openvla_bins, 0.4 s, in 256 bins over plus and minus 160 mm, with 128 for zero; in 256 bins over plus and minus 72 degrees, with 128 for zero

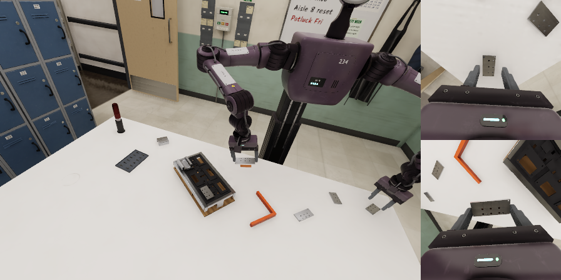R 153 82 839, 21 74 64, -96 1 29, 86. L 771 287 877, -12 77 62, -43 -61 67, 50. Base. Camera 753, 9 -79 -61

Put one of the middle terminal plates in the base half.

68 131 144 130 149 166 175 135 134 132 127 128 125 115 128 128 128
